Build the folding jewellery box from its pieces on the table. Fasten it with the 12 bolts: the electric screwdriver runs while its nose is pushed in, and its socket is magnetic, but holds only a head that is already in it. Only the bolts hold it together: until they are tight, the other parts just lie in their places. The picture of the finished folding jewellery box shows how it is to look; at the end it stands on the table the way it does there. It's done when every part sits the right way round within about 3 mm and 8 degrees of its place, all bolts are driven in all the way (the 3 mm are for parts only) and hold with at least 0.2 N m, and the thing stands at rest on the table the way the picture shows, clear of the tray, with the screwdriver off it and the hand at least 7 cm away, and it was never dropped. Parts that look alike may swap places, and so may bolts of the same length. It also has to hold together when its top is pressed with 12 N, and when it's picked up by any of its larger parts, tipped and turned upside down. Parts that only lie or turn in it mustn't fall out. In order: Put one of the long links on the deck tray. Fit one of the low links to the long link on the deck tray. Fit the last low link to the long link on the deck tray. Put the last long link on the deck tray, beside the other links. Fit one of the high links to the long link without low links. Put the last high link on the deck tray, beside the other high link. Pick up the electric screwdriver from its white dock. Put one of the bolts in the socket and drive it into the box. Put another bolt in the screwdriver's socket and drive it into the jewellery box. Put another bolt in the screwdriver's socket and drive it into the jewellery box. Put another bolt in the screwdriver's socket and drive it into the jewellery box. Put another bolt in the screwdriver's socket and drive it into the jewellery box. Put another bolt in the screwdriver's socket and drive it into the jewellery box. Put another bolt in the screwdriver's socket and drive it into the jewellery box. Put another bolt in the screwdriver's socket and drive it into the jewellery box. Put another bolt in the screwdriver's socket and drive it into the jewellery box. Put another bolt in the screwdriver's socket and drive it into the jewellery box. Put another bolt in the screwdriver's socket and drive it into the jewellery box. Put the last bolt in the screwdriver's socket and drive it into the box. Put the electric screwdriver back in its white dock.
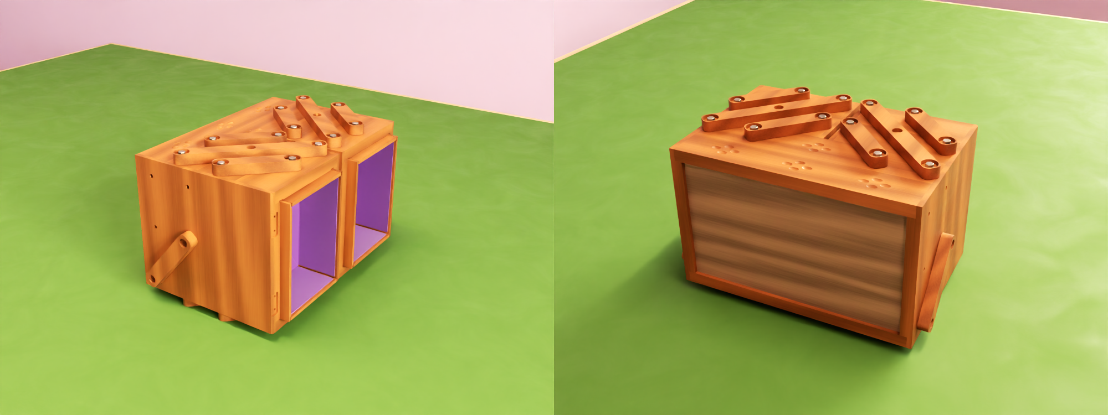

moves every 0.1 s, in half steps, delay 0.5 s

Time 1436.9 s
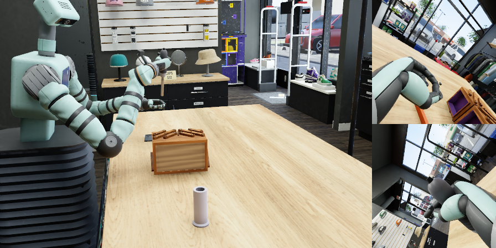C516 R475531633488459590598509517000t511547597i518524596m505535564e428601548 L468593653533510406406501467000t515467590i516456592m506464559e366605715

hold
Li500502499
hold
hold
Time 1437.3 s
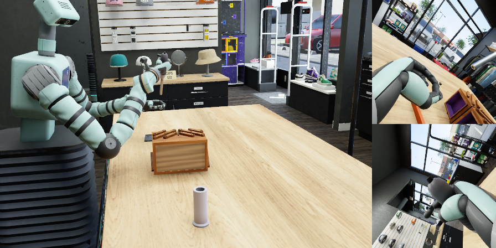C516 R474532636481449584596506526000t511547597i518524596m505535564e428600546 L468593653533508406406501467000t515467590i516456592m506464559e366605715

hold
hold
hold
hold
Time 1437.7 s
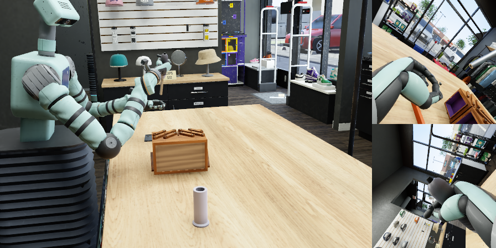C516 R474532637479448583596506527000t511548597i518524596m505535564e429600546 L468593653533508406406501467000t515467590i516456592m506464559e366605715

hold
hold
hold
hold
hold
hold
hold
hold
hold
hold
hold
hold
hold
hold
hold
hold
hold
hold
Ri501493495
hold
hold
Ri502492494
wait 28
Rt506511494
hold
hold
Rt506510495
hold
hold
hold
hold
hold
hold
hold
hold
hold
hold
hold
hold
hold
R496496499
R491504497504498497500
R485516496507496495500
R479530497511494490500
R473538496512494488500
R475542498512494488500
R478538501511494490500
R487528506
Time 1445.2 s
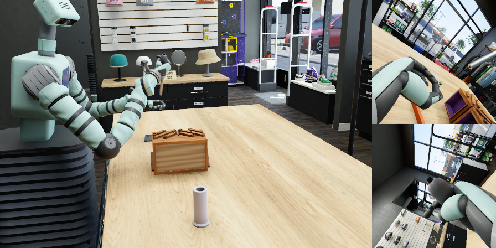C516 R472534636477446581596503529000t511547597i518524596m505535564e428601544 L468593653533508406406501467000t515467590i516456592m506464559e366605715

R491518509502498498500
R495508507
L498496498
hold
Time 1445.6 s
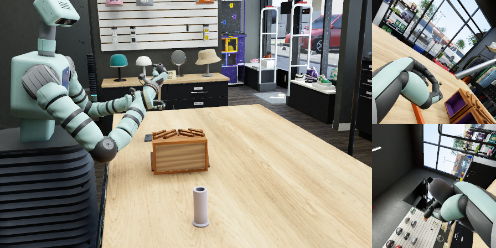C516 R467544636470441575594492532000t511547597i518524596m505535564e427600537 L468593652533508406406501467000t515467590i516456592m506464559e366605715

hold
hold
hold
hold
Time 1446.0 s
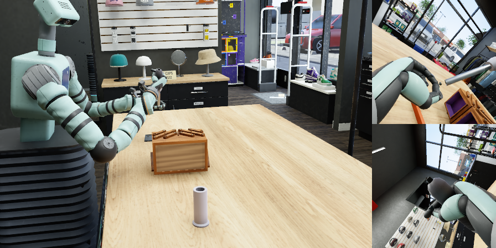C516 R466547637468440574594491533000t511547597i518524596m505535564e427600537 L468593652533508406406501467000t515467590i516456592m506464559e366605715

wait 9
Li501502498
hold
Lt500499500
hold
Li500502499
hold
hold
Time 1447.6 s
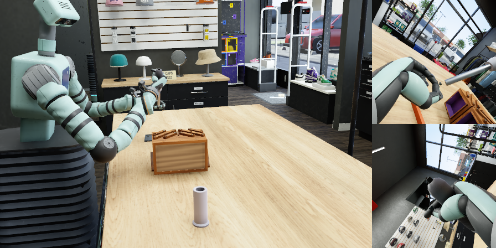C516 R466547637468441574594491533000t511547597i518524596m505535564e427600537 L468593652533508406406501467000t515467590i516456592m506464559e366605715

hold
hold
hold
hold
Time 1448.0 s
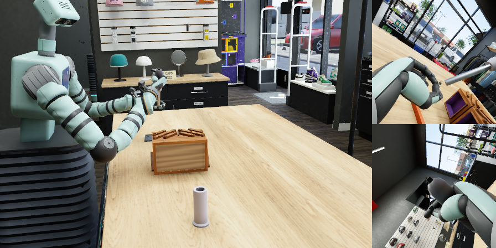C516 R466547637468441574594491533000t511547597i518524596m505535564e427600537 L468593652533508406406501467000t514467590i516456592m506464559e366605715

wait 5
Lt501498499
hold
hold
Rt507510495
hold
hold
hold
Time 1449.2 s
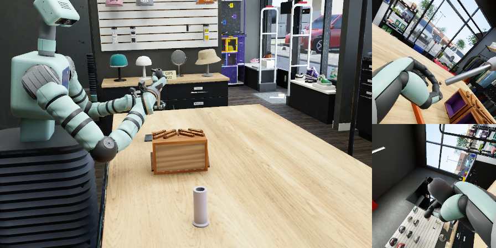C516 R466547637468441574594491533000t511547597i518524596m505535564e427600537 L468593652533508406406501467000t515467590i516456592m506464559e366605715

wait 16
R498498500500498498500
R500500502499496496500
R500500502
hold
R496498501
R496500503
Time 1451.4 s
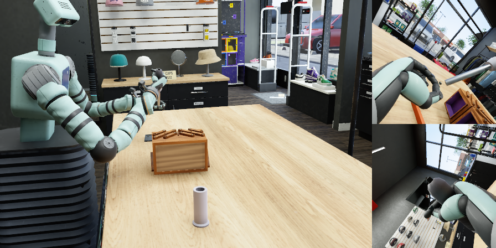C516 R466547637468441574594491533000t511547597i518524596m505535564e428599537 L468593652533508406406501467000t515467590i516456592m506464559e366605715

hold
R498498500
R498498500
R498496502
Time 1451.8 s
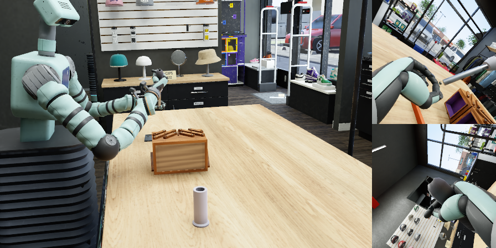C516 R467548638466441573593490535000t511547597i518524596m505535564e429598536 L468593652533508406406501467000t515467590i516456592m506464559e366605715

R499494504
hold
R496494501
R494494501
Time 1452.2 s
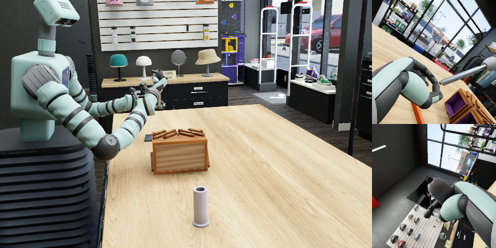C516 R467548638466441573593490535000t511547597i518524596m505535564e429598536 L468593652533508406406501467000t515467590i516456592m506464559e366605715

hold
R496498499
R495498497502498498500
R495498497501494496500
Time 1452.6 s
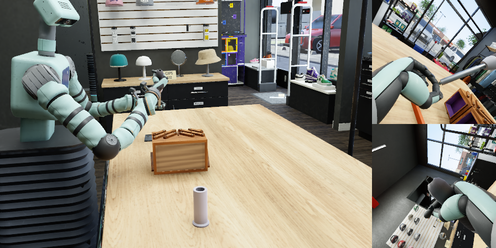C516 R467548639466441574593490535000t511547597i518524596m505535564e429598537 L468593653533508406406501467000t515467590i516456592m506464559e366605715

R498498498497492494500
R499496504493492495500
R500492512490500499500
R503488520486508504500
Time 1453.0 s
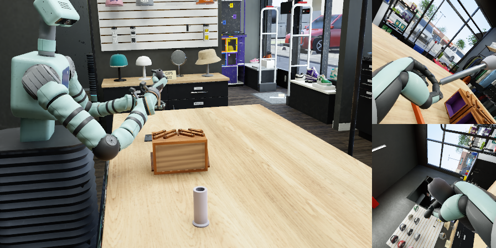C516 R466548639466441573593490535000t511547597i518524596m505535564e429598537 L468593652533508406406501467000t515467590i516456592m506464559e366605715

R501486522485512508500
R501488520485514508500
R498492514488508504500
R497494509491498497500 Li500501499
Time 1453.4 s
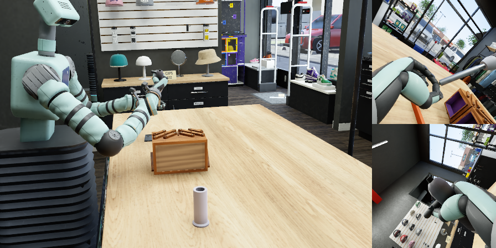C516 R466548640461444573591488540000t511547597i518524596m505535564e433593535 L468593652533508406406501467000t515467590i516456592m506464559e366605715

R497494505495492495500
R496496501497492496500
hold
R496496499498498498500
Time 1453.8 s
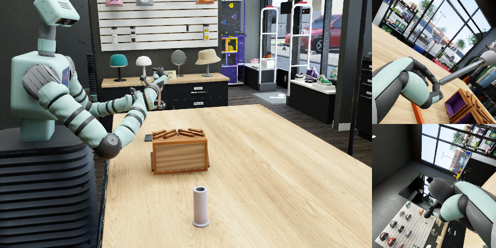C516 R467547645470450582594498533000t511547597i518524596m505535564e428600543 L468592653533508406406501467000t515467590i516456592m506464559e366605715

R496494499
R498492498
R497490496
R497490494
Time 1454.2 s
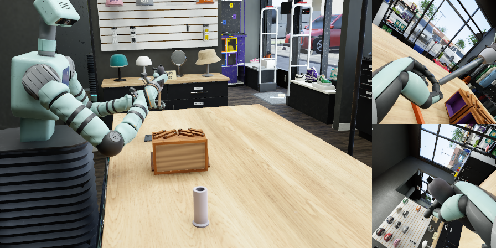C516 R467547646465454582593497537000t511547597i518524596m505535564e433595540 L468593652533508406406501467000t515467590i516456591m506464559e366605715

R499486492
R499484490t506511494
R499484490
R497486492 Li500502500
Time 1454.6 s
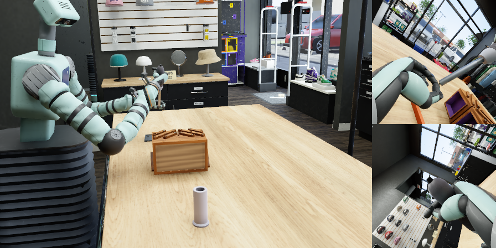C516 R467546646465454582593497538000t511547597i518524596m505535564e434594540 L468592652533508406406501467000t515467590i516456592m506464559e366606715

R497490496
R498494498t506510495
hold
hold
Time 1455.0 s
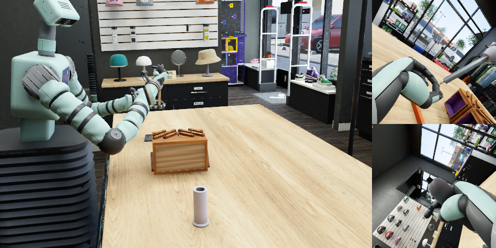C516 R467544645465454582593497538000t511547597i518524596m505535564e434593538 L468593652533508406406501467000t515466590i516456591m506464559e366605715

hold
hold
hold
hold
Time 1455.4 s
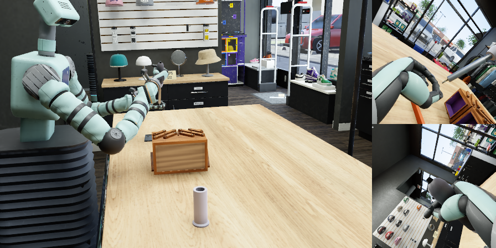C516 R467543644465454582593496538000t511548597i518524596m505536564e434593538 L468593652533508406406501467000t515466590i516457592m506464559e366605715

hold
hold
hold
hold
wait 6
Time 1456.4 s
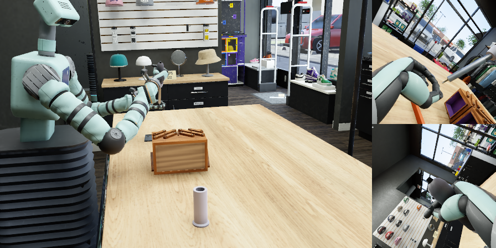C516 R467543644465454582593496538000t511548597i518524596m505536564e434593538 L468593652533508406406501467000t515466590i516457592m506464559e366605715

hold
hold
hold
hold
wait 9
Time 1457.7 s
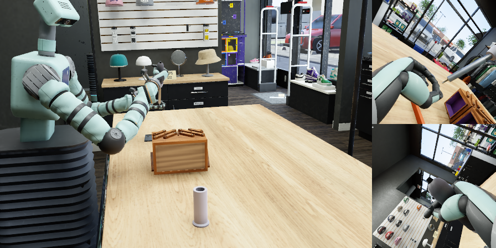C516 R467543644465454582593496538000t511548597i518524596m505536564e434593538 L468593652533508406406501467000t515466590i516457592m506464559e366605715

hold
hold
hold
hold
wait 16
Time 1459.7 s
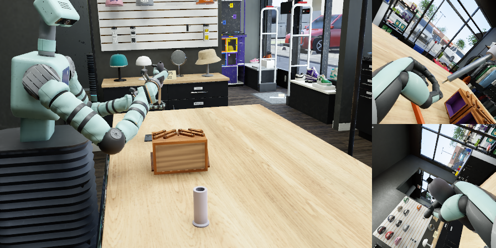C516 R467543644465454582593496538000t511548597i518524596m505536564e434593538 L468593652533508406406501467000t515466590i516457592m506464559e366605715

hold
hold
hold
hold
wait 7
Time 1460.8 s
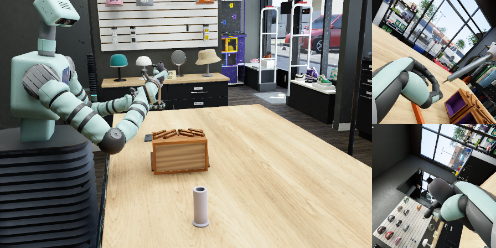C516 R467543644465454582593496538000t511548597i518524596m505536564e434593538 L468593652533508406406501467000t515466590i516457592m506464559e366605715

hold
hold
hold
hold
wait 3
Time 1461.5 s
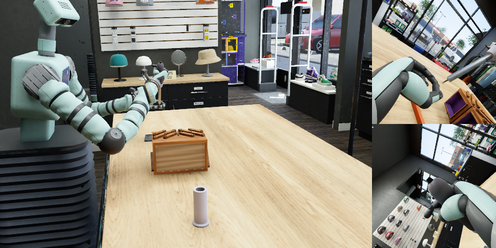C516 R467543644465454582593496538000t511548597i518524596m505536564e434593538 L468593652533508406406501467000t515466590i516457592m506464559e366605715

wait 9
Rt507511495
hold
Rt507511494
Ri501493495
hold
hold
Ri502492494
hold
hold
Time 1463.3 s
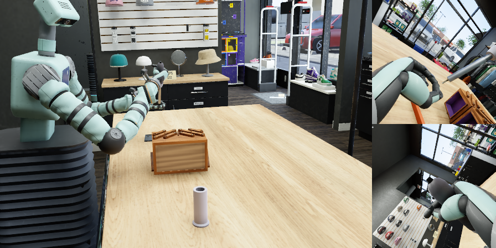C516 R467543644465454582593496538000t511547597i518524596m505536564e434593538 L468593652533508406406501467000t515466590i516457592m506464559e366605715

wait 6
Lt500498499i501502498
R500490488498504500500 L493500505506500501500t500493496i501507495m500499499
R502484473496508503500 L488504514512502502500t501488493i502511492m500499498
R505488453490514503500t506510495 L481506525523506503500t502486491i502513490m500500497
